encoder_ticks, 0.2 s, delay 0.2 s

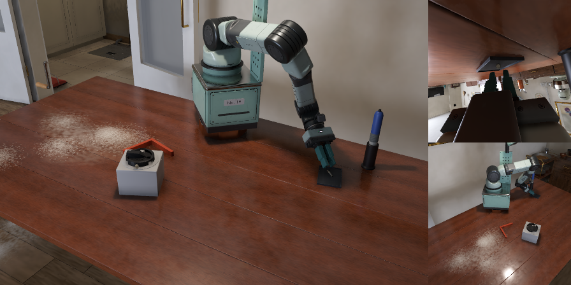R joints -103 75 34 121 -147 80 -26, -263 395 38, -6 81 -59, -100 -8 0, 17. Camera 419 1519 820, -21 -85 -49, -97 24 1
875,2906,2435,3420,372,2958,1755,17

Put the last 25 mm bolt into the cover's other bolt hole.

874,2925,2422,3392,358,2945,1754,17
